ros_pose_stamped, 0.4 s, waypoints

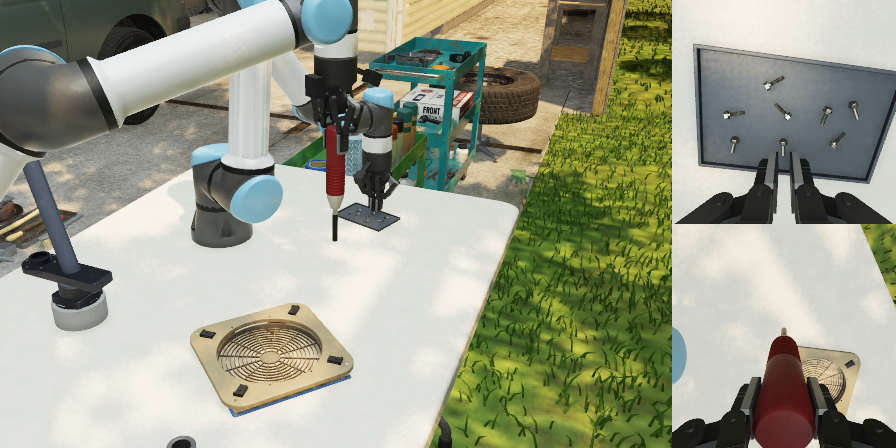R 434 247 354, 0 1 -100, 85 -53 0, 35. L 365 684 35, 0 3 -100, -99 17 0, 9. Camera 871 -792 732, -35 83 -44, 92 39 1
right_pose: {position: {x: 0.4339, y: 0.2466, z: 0.3540}, orientation: {x: -0.874, y: -0.485, z: -0.003, w: 0.001}}
right_gripper: {position: 0.0355}
left_pose: {position: {x: 0.3655, y: 0.6843, z: 0.0352}, orientation: {x: -0.646, y: 0.763, z: 0.009, w: 0.009}}
left_gripper: {position: 0.0090}

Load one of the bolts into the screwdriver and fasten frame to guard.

right_pose: {position: {x: 0.4338, y: 0.2466, z: 0.3554}, orientation: {x: -0.874, y: -0.485, z: -0.003, w: 0.001}}
right_gripper: {position: 0.0257}
left_pose: {position: {x: 0.3647, y: 0.6832, z: 0.0279}, orientation: {x: -0.641, y: 0.768, z: 0.009, w: 0.010}}
left_gripper: {position: 0.0095}
